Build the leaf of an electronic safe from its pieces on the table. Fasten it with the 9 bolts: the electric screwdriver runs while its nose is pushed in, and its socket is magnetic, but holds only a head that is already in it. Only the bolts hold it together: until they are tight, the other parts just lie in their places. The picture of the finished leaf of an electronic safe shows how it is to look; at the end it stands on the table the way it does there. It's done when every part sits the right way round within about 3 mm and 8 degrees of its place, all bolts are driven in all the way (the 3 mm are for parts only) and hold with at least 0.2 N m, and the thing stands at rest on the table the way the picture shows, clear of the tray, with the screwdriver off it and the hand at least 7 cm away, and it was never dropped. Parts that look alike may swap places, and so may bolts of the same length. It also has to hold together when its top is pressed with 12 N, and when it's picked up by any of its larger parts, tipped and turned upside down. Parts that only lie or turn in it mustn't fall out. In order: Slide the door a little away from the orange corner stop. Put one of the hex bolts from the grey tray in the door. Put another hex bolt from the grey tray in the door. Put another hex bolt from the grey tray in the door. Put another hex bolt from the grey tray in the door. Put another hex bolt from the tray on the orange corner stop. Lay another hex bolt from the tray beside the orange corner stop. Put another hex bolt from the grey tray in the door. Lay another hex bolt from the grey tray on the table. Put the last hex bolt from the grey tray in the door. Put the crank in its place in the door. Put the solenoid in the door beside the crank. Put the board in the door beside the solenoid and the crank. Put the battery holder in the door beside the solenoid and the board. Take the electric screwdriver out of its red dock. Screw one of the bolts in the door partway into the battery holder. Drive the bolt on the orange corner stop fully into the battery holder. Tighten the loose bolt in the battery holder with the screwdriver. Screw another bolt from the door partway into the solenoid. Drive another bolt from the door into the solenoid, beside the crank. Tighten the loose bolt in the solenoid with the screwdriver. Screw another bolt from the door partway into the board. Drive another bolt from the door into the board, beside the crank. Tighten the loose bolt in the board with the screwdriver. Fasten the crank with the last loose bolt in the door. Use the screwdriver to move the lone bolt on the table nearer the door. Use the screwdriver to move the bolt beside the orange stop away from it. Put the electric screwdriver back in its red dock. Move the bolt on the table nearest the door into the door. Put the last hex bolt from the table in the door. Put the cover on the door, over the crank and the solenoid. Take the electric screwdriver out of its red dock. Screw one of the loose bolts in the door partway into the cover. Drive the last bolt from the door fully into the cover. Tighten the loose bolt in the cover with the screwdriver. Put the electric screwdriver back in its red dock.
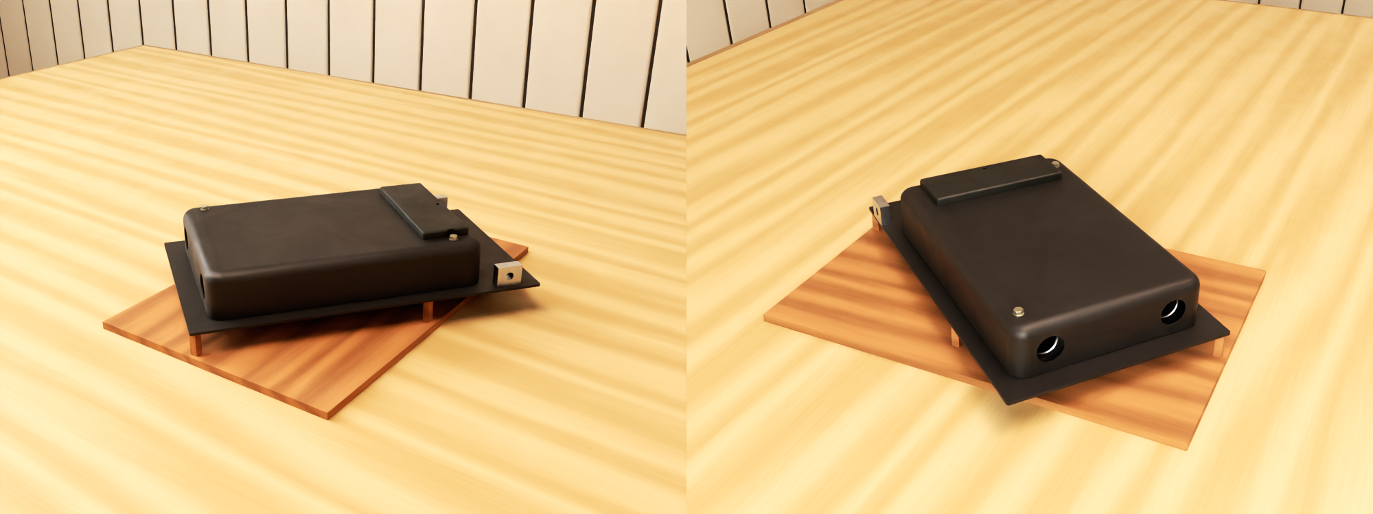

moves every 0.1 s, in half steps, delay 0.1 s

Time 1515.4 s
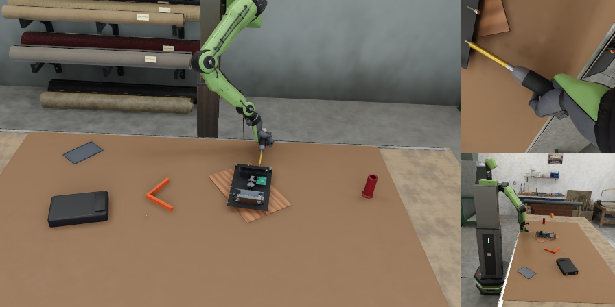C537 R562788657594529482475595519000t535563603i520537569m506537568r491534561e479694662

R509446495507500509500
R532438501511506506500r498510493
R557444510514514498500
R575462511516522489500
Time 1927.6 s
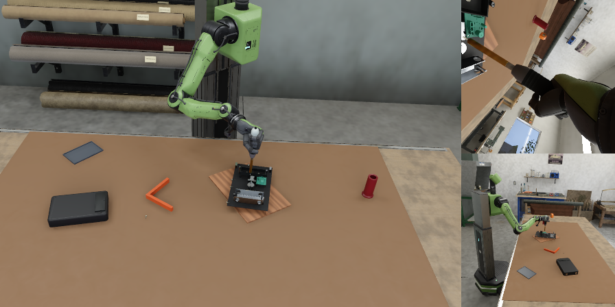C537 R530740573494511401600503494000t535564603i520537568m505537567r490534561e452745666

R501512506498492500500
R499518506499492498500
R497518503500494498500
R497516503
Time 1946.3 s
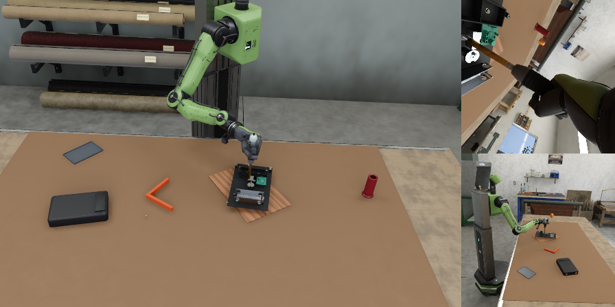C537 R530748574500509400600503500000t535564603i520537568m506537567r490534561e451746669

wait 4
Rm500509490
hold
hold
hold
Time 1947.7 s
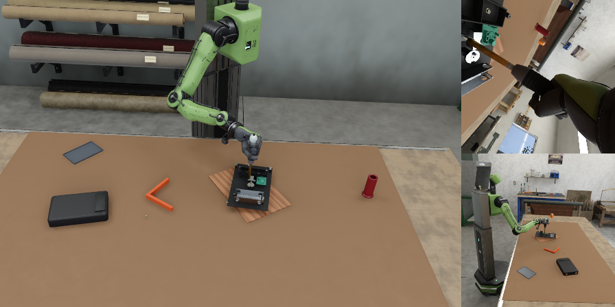C537 R530748574500509400600503500000t535564603i520537568m505537567r490534561e451746669

hold
Rr500510492
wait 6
Ri500507489
hold
Rr499510493
hold
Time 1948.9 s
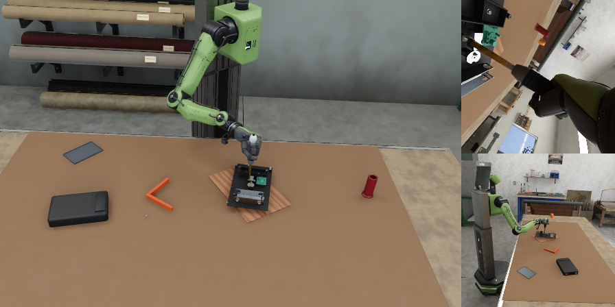C537 R530748574500509400600503501000t535564603i519537568m505537567r491534561e451746669

Ri501507489
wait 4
R498500501
hold
R499500504
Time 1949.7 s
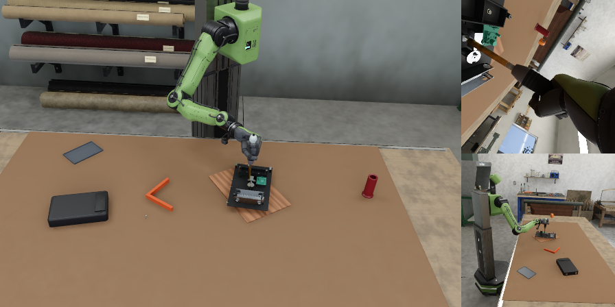C537 R530748574500509400600503500000t535564603i520537568m505537567r491534561e451746669

Rr499509492
Ri502507489
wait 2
R500500502
hold
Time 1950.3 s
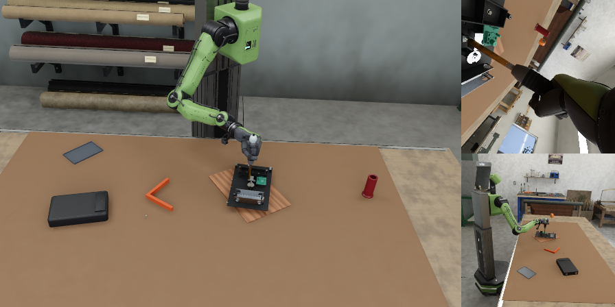C537 R530748574500509400600503501000t535564603i520537568m505537567r491534561e451746669

hold
Rr499510493
hold
hold
R499500504i501507489
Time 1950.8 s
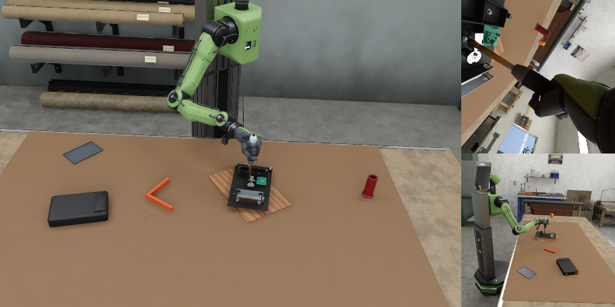C537 R530749574500509400600503501000t535564603i520537568m505537567r491534561e451747669

hold
R498502501
hold
R500502502
R500502500
R500502498
R499504496
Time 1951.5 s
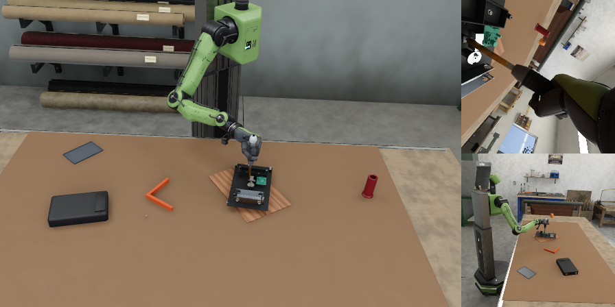C537 R530749574500509400600503500000t535564603i520537568m505537567r490534561e451747670

R499506496502502500500
R499506496
R499506496500500500500
hold
R501506496
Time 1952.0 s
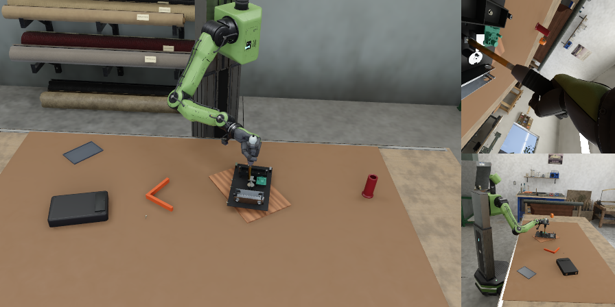C537 R530749573500510400600502500000t535564603i520537568m505537567r490534561e451747669

Ri501507489
hold
hold
hold
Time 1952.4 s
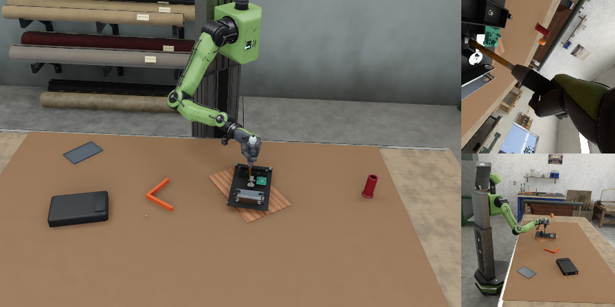C537 R530749573500510400600502500000t535564603i520537568m505537567r490534561e451747669

R503506497
hold
hold
R501506494
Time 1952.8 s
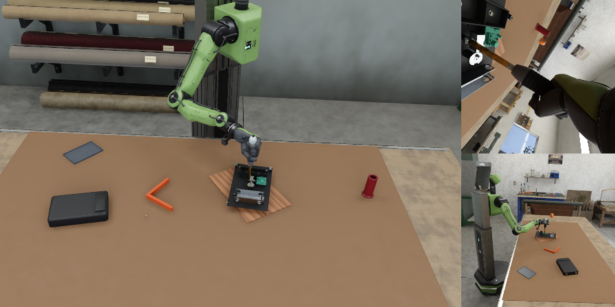C537 R530750573500510400600502500000t535564603i520537568m505537567r490534561e451747670

R501508494
hold
hold
hold
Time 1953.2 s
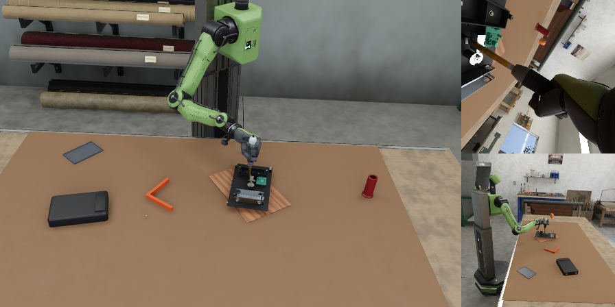C537 R530750573500510400600502500000t535564603i520537568m505537567r490534561e451747670

hold
hold
hold
hold
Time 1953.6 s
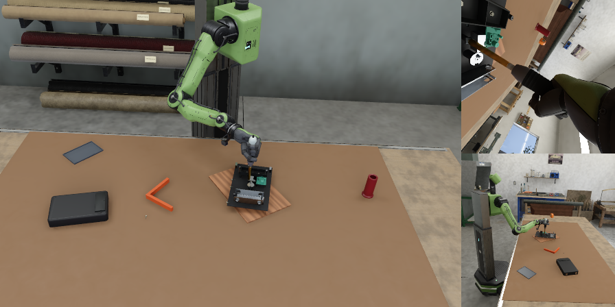C537 R530750573500510400600502500000t535564603i520537568m505537567r490534561e451747670

hold
hold
hold
hold
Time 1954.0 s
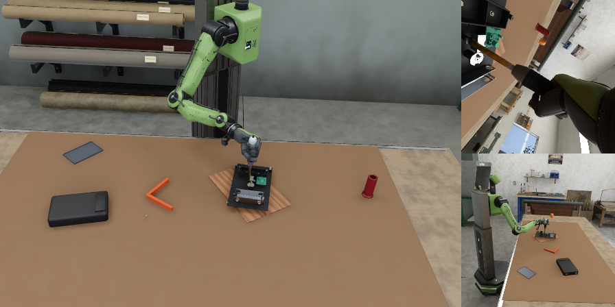C537 R530750573500510400600502500000t535564603i520537568m505537567r490534561e451747670

hold
hold
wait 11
R503502497
R502498499
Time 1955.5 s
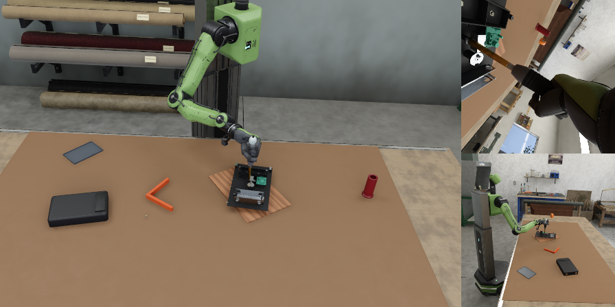C537 R530750573500510400600502500000t535564603i520537568m505537567r490534561e451747670

R501496502
R501496504500498500500
R501494504
R501492504
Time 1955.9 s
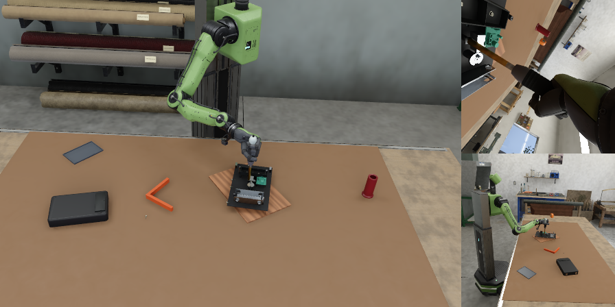C537 R530750574500510400600502500000t535564603i520537568m505537567r490534561e451747670

R501490504
R499490504
R497494503
hold
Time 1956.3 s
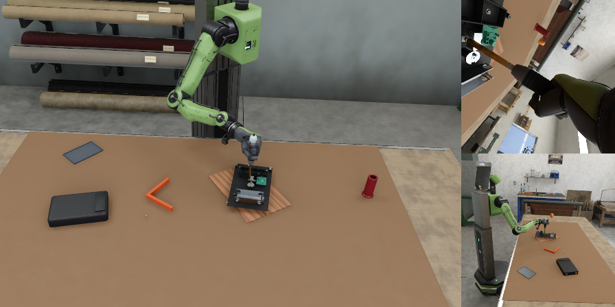C537 R530748574500509400600502501000t535564603i520537568m505537567r490534561e451746669

hold
Rr500509492
hold
hold
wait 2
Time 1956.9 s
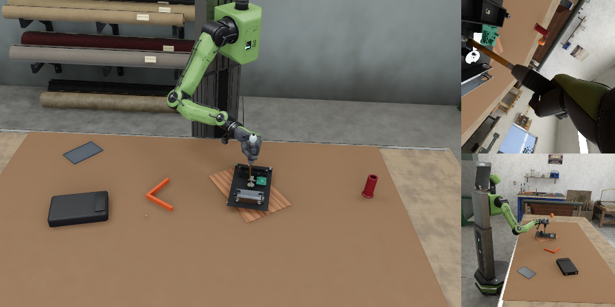C537 R530748574500509400600502501000t535564603i520537568m505537567r491534561e451746669

hold
hold
Rr499510493
hold
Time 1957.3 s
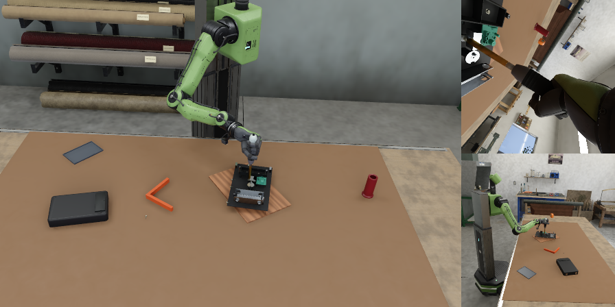C537 R530748574500509400600502501000t535564603i520537568m505537567r491534561e451746669

hold
hold
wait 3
R500496502
R499490504501502502500
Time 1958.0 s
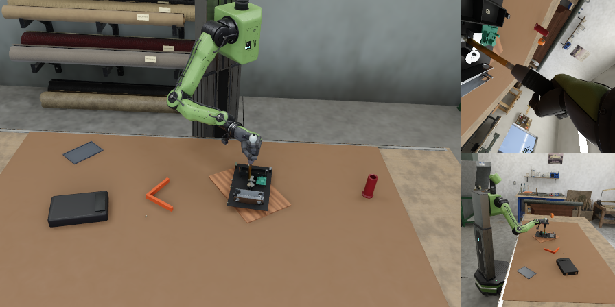C537 R530748574500509400600502501000t535564603i520537568m505537567r491534561e451746669

R497486503
R497486503
R498490501
hold
